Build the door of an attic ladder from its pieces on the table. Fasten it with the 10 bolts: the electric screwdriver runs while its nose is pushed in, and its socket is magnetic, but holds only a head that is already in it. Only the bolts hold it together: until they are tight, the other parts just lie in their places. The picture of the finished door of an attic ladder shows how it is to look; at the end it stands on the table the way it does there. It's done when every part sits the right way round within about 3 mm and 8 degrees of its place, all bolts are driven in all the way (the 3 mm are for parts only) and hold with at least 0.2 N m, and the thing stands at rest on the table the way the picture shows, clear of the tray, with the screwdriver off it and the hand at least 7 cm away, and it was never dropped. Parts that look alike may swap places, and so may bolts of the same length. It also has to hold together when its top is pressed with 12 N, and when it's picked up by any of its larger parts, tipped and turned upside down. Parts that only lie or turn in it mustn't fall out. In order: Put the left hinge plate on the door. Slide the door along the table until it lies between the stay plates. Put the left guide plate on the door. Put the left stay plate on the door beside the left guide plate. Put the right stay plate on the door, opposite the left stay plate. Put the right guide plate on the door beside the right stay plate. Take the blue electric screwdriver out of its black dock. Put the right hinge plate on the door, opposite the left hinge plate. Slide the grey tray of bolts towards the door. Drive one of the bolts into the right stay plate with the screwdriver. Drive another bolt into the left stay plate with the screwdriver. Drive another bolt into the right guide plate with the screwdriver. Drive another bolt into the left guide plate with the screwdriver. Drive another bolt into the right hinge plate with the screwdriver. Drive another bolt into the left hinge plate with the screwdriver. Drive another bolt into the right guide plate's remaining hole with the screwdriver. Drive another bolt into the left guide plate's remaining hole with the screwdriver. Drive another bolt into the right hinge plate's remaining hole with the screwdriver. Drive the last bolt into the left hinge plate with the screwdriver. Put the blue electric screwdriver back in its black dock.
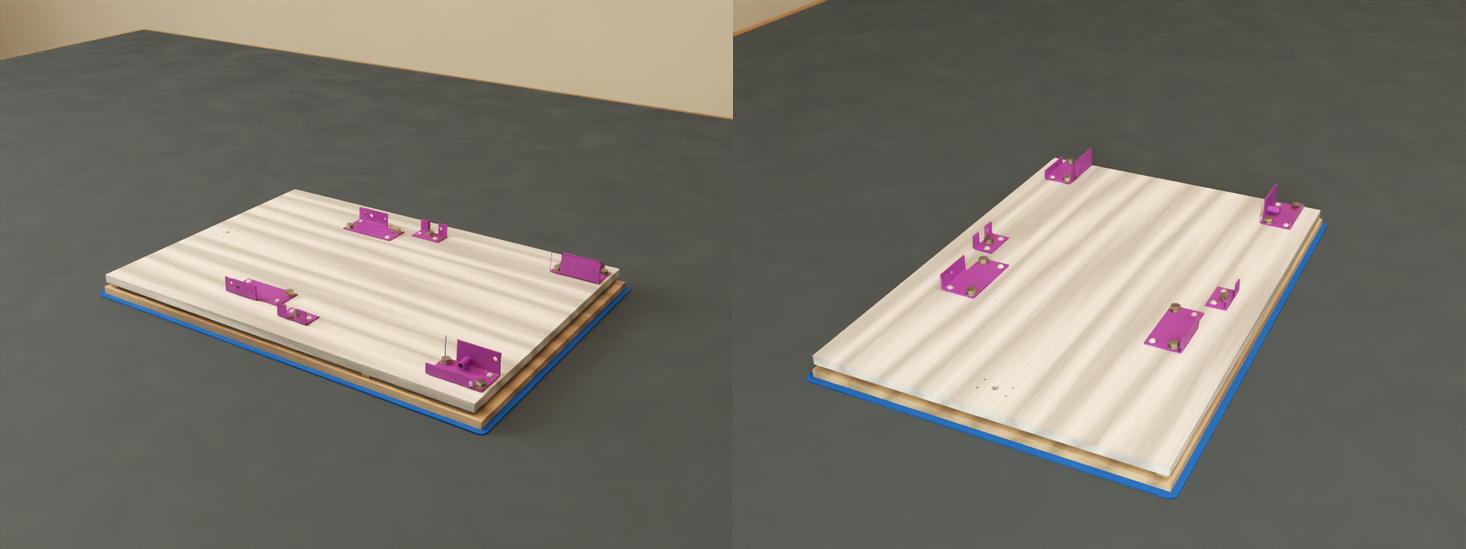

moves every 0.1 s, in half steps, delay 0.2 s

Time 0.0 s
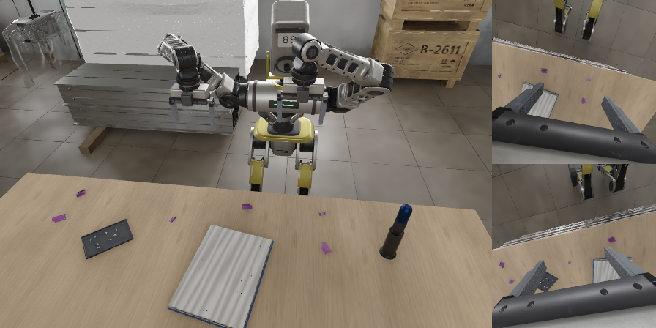C539 R453634472500600500599500485110e429595539 L536624454500600500599500485110e596602477

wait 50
R500494500 L500494500
R500484500e500484500 L500484500e500484500
R500470500e500468500 L500470500e503468499
R500458500e498454499 L500458500e503456499
R500450500e498448499 L500450500e501448498
R500440500e498438499 L500440500e501438498
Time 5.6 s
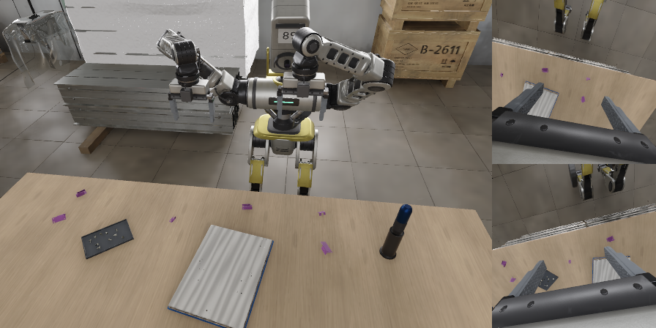C539 R453630472500600500599500485110e429592539 L536619454500600500599500485110e595598477

R500434500e497430501 L500434500e503432499
R500432500e494424499 L500430500e504426495
R500432500e489420500 L500432500e507422490
R500434500e486416498 L498434499e511422485
R500440500e479418498 L498440499e513424480
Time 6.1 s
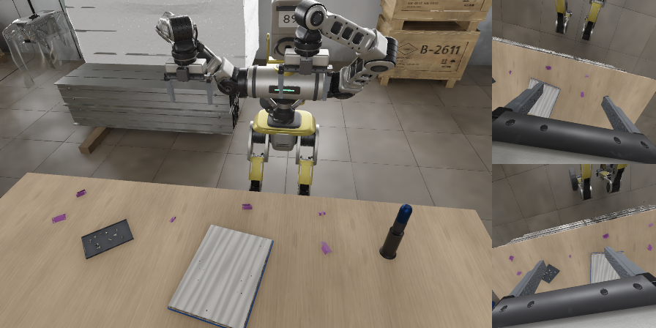C539 R453613472500600500599500485110e431578539 L536602454499600500599501485110e594584479

R500448500e475422498 L498448499e516432474
R500460500e473430497 L498458499e517442470
R500474500e473442497 L500470500e517454470
R500488500e475458498 L500486500e516468472
Re479474498 Le513482480
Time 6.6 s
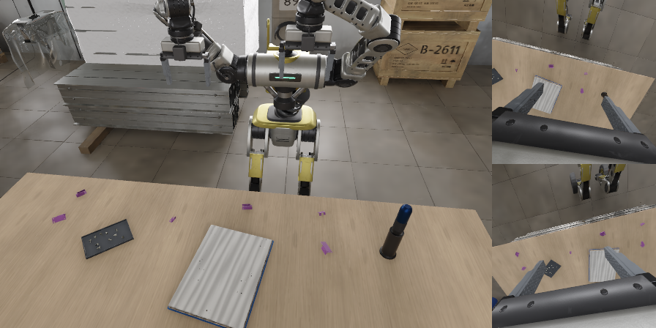C539 R453599473500600500599500485110e432564539 L536588454499600500599501485110e593569480

hold
hold
hold
hold
hold
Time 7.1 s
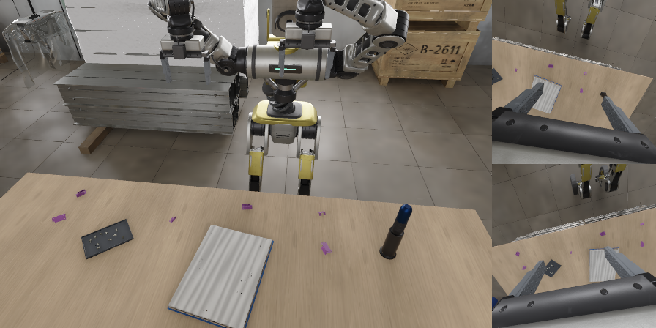C539 R453598473500600500599500485110e429559539 L536588454500600500599500485110e596566477

B495500500
B482500500
B467500500
L501496507 B453500500
B445500500
B442500500
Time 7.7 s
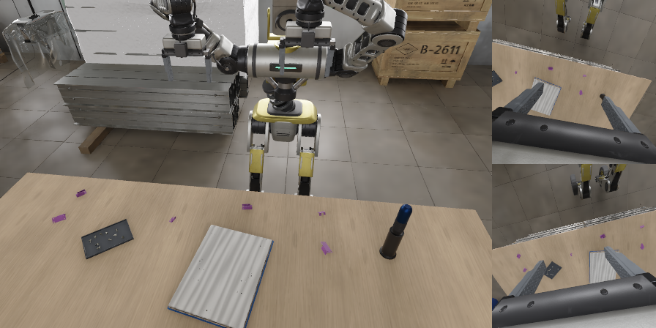C539 R454598479500600500599500485110e430559545 L537588460500600500599500485110e597566483

B444500500
B451500500
R499500497 B463500500
B478500500
R498502495 L498502495 B493500499
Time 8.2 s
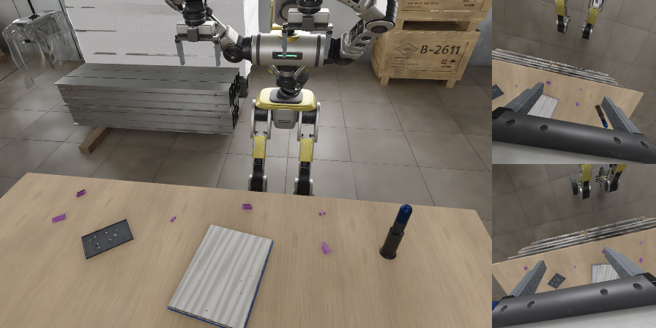C539 R459598508500600500599500485110e434559574 L541587490500600500599500485110e601565512

R496502498 L496502494 B502500494
R491502505500502500500 L489502495500502500500 B505500486
R485500513500506500500 L482500501500506500500 B505500478
R482498521500508500500 L476498505500508500500 B505500471
R481500522500506500500 L475500502500508500500 B506500463
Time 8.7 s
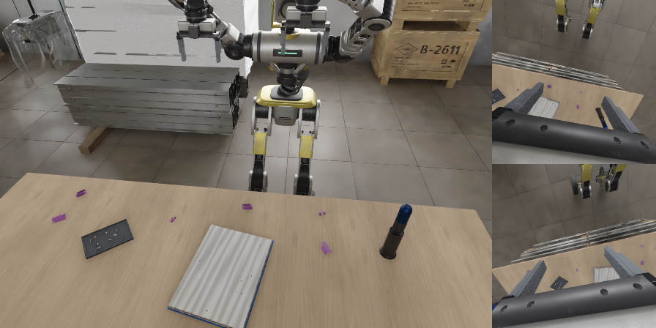C539 R457598515500600500598500482110e434559582 L539588494500600500599500483110e599565516

R481500522500506500500 L476502500500506500500 B508500456
R481500522500508500500 L475500502500506500500 B510499449
R484500521500508500500 L476500505500506500500 B511499443
R487500520500506500500 L478500506500506500500 B512499437
R490500522502504501500 L482500507500506500500 B512499432
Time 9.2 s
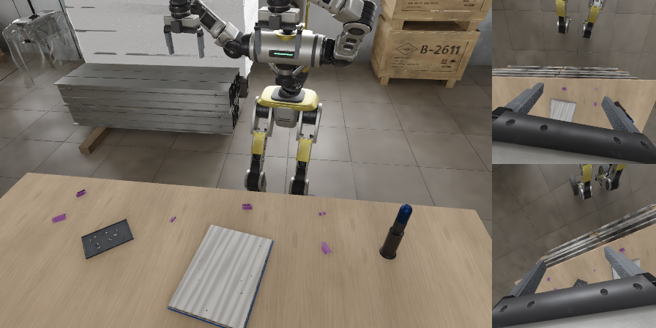C539 R442598530500600499593500462110e430562599 L518587493500600500593500463110e581565505

R491498520502504501500 L484500506500506500500 B513499427
R493500517500506500500 L484500506500504500500 B514499423
R495500515 L486500507500504500500 B516499420
R498500514500504500500 L491500505500504500500 B516499418
R500500511 L494500504 B516499416
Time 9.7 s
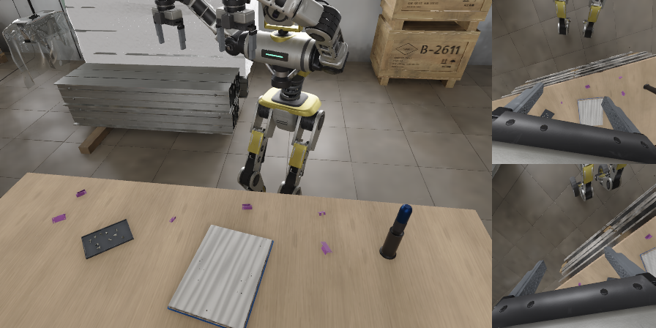C539 R425598557499600500577500436110e432564626 L486587499500600500577500436110e550565494

R499500508500502500500 L496498505499502502500 B516499415
R499500506 L496498505 B516499415
L497500503 B516499416
B516499417
R499498497 L503500499 B516499419
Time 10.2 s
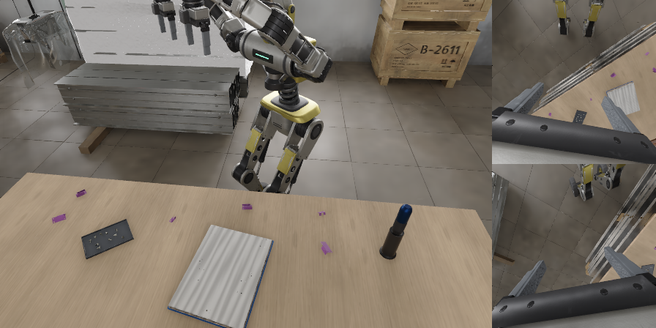C539 R416598589499600500551500414110e444566652 L455587514500600500552500414110e514565490

R498498495 L504500495 B515499422
R497500492500498500500 L503500493500498500500 B514499426
R498500490500496500500 L504500491500496500500 B513499430
R495500487500496500500 L505500489500496500500 B512499435
R494500484500496500500 L506500487500496500500 B511499441
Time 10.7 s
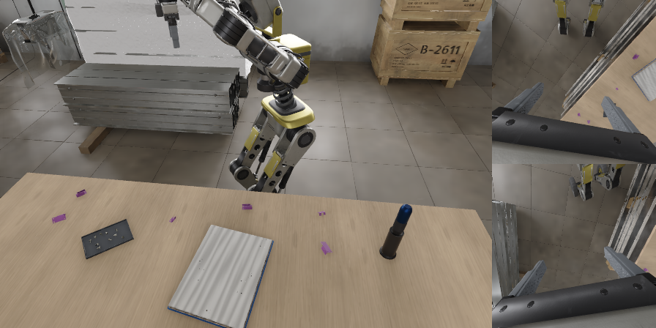C539 R417598618500600500525500403110e462565670 L433587534500600500525500403110e483565494

R493500482501496498500 L506500485500496500500 B510499447
R491500481500494500500 L506500481500494500500 B509500453
R487500479502494501500 L507500479500494500500 B508500460
R488498477502494501500 L506500476500494500500 B506500468
R486498477500494500500 L505500478500494500500 B505500476
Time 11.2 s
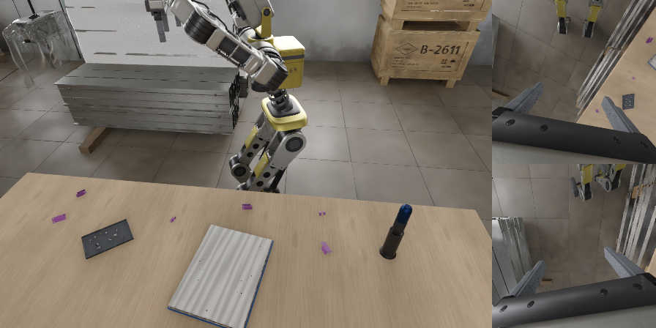C539 R421598634500600500508500400110e476563676 L421587550500600500508500400110e462566500

R486500477498492499500 L506500476500492500500 B503500483
R484500476500492500500 L506500476500492500500 B502500491
R484500476500494500500 L507498475500494500500 B506500498
R486500477500494500500 L505498478500494500500 B518500501
R487502484 L500502485e508496486 B534500500
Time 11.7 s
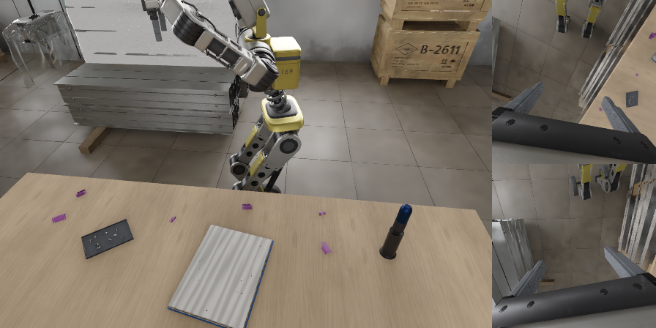C539 R420598636500600500506500400110e478560675 L419588551500600500506500400110e455566498

R488504493500498500500 L494504493 B546500499
B551500500
R499500497 L501500498 B548500500
B538500500
L503498499500498500500 B521500500
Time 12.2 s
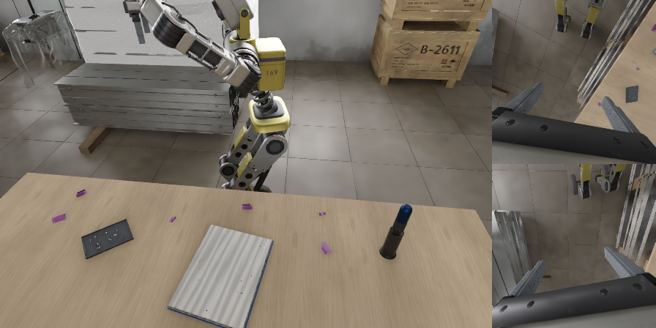C539 R399598631500600500509500400110e458559671 L402587546500600500509500400110e439566494

B506500502
R505496498500498500500 L507498499 B500500507
R498498490500496500500 L507498490500498500500 B501500515
R486502481500494500500 L502502481500494500500 B504500523
R484502476500494500500 L504502476500492500500 B506500531
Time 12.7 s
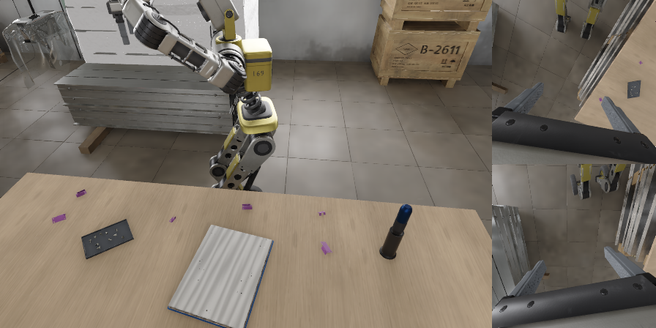C539 R389598628500600500510500401110e446559669 L392587544500600500511500401110e429566492

R488500473500494500500 L509500475500494500500 B508500539
R488500473500492500500 L510500476500494500500 B509500546
R488500473500492500500 L508500477500492500500e515496480 B511501553
R491500474500494500500 L511500479500494500500 B512501559
R493498475499494502500 L513498480500494500500 B512501565
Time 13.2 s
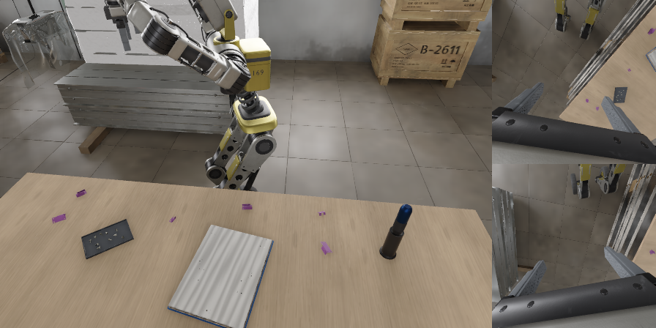C539 R376598609500600500528500404110e428557657 L395587526500600500528500404110e438566480

R495500476499494502500 L512500483500494500500 B513500570
R497500481500494500500 L510500487500494500500 B514501574
R498500484 L507500488 B515501578
R500500485500496500500 L509500489501496498500 B515501581
R502500486 L510500491e512496497 B516501583
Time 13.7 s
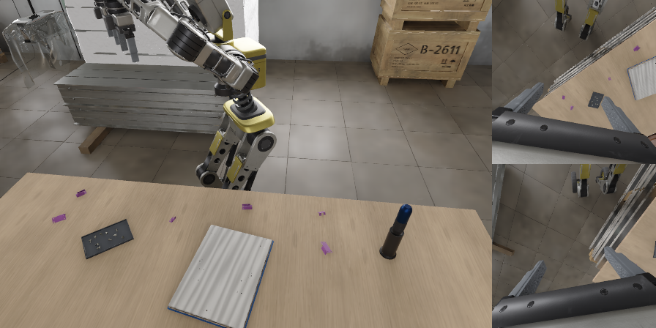C539 R363598573500600500556500417110e400556633 L405587499499600500556500417110e459566465

R502500490500498500500 L509500495500498500500 B516501584
R501500492500498500500 L504500495500498500500 B516501585
R502500494e494506498 L503500497500498500500 B516502585
R501500498 B516502584
R499500502 B516501582
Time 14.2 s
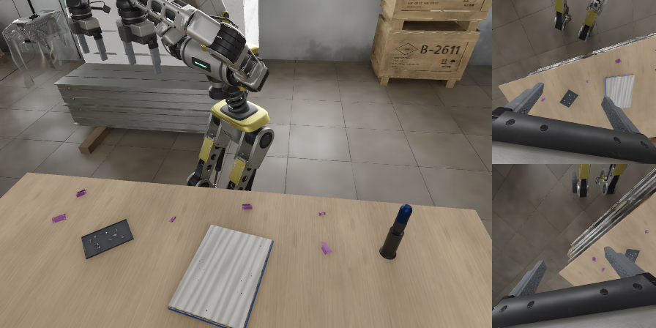C539 R361598529500600500580500440110e377555598 L425587473500600500580500440110e487566458

R498500504 L497498503 B515501579
R497500507500502500500 L492498503500502500500 B514501576
R494500508 L490500502500504500500 B514501572
R493500510500504500500 L490502502 B513501568
R490500513 L486500503500504500500 B512501562
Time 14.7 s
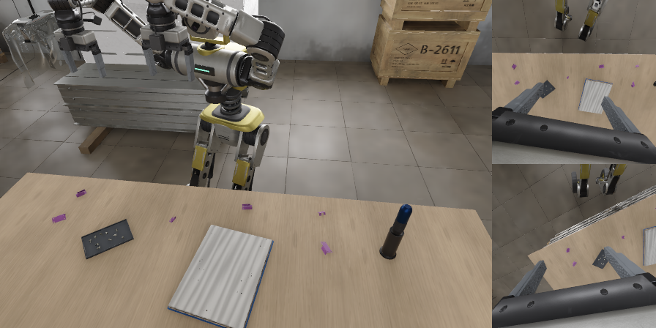C539 R371598491500600500594500466110e365556562 L448587457500600500594500466110e512566460

R489500515500504500500 L486500503500504500500 B510500556
R486500518498506499500e496498520 L484500502500506500500 B509500550
R483500519498506499500 L480500502500506500500 B508500543
R484500517500506500500 L478500501500506500500 B507500536
R483500519500506500500 L477500499500506500500 B506500528
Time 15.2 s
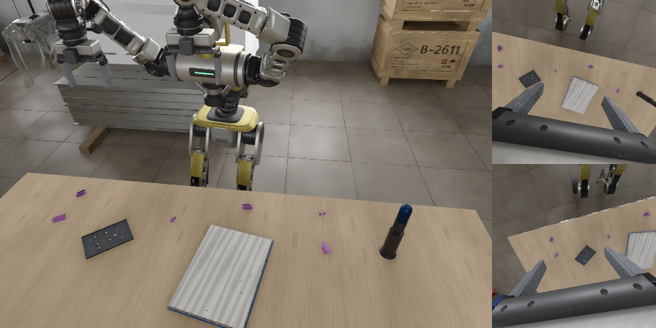C539 R382598468500600500599500484110e362557536 L464587449500600500599500484110e526566466

R480500520500508500500 L476500500498506499500 B504500520
R478500521500508500500 L476500500498508499500 B502500512
R478500521500508500500 L473498501500508500500
R480498520500506500500 L476498500500506500500
R484500517500504500500 L480500500500506500500
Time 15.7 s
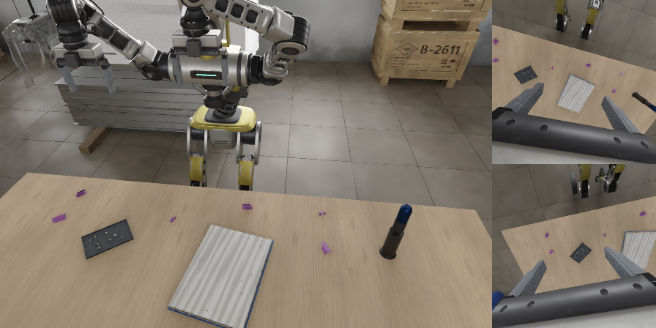C539 R384598463500600500599500487110e360558529 L467587446500600500599500487110e528565469

R492500509 L490500498
R497500503500502500500 L496502500
hold
L500500500
hold
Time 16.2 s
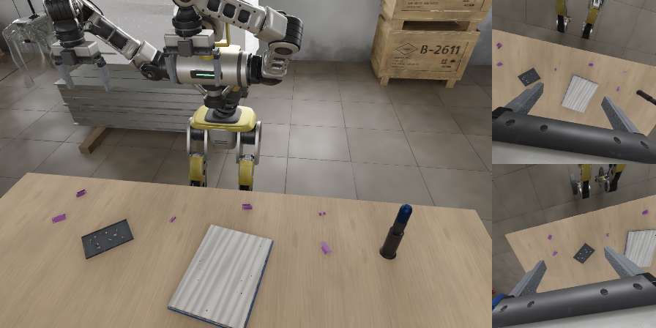C539 R381598466500600499599500483110e358559533 L463587446500600500599500483110e524565468

R500500500
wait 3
R497504503500502500500
R490510509504508500500
R482520516508514497500
R474530524512522497500
R466540533515528496500
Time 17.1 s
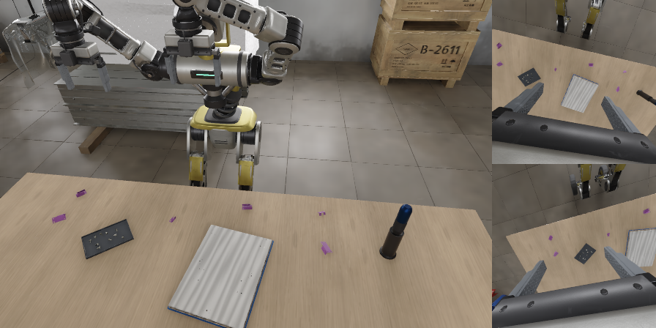C539 R380599467500600501598500481110e357559533 L463587446500600500599500483110e524565468

R462548542519534497500
R461556550523538497500
R460564557527544494500
R464570563528546495500
R469574567530548496500
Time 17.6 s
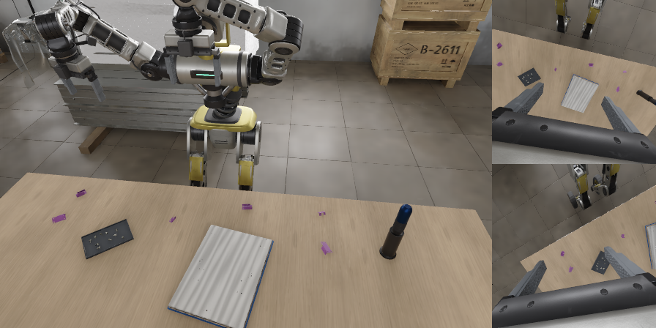C539 R371610477506599515589501455110e351565538 L463587446500600500599500483110e524565468

R473576567530548496500
R479576563528548497500
R485574555525548498500
R490570539519548497500
R490570522512546498500e477568532
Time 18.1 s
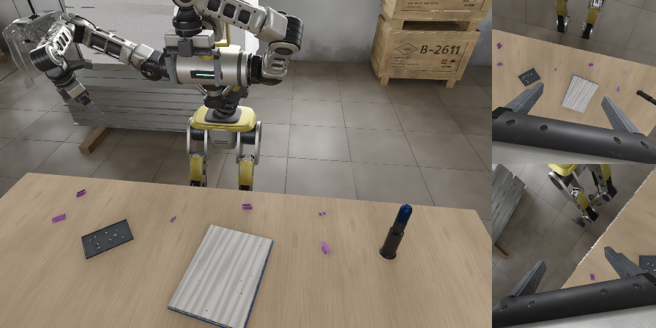C539 R364630494522591534562514423110e342579547 L463587446500600500599500483110e524565468

R491568505504546500500e480568526
R496568489500544500500e484568521
R500566476497540501500e486566511
R506566466497538501500e490566502
R514562458496536500500e492562492
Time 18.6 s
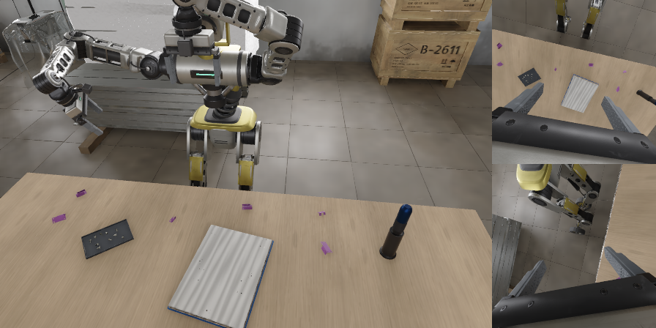C539 R361649499538588529524521405110e336596554 L463587446500600500599500483110e524565468

R520560454497532501500
R528554447497526501500e494556473
R536554443497524501500e498548464 Le503494497
R541548441497522501500
R548544434496520505500e501538448
